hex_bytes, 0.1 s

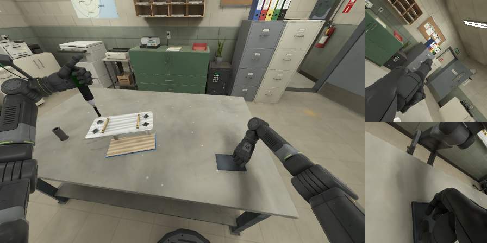R 307 603 350, -6 100 4, -58 -1 -82, 3, tips 17 34 107, 18 60 108, 7 44 74, -10 40 66, -21 39 60. L -364 171 483, 100 -1 -8, -8 11 -99, 0, tips 65 -95 80, 22 -34 67, 5 -36 73, -11 -33 72, -29 -44 76. Base. Head 7 38. Camera 1375, 0 66 76, 100 1 0

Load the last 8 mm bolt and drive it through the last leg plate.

80B80482E800800800F8F800800800800800800800800800800800800800800800800800800800800800FE9800800800800800800800800800800800800800800800800800800800800
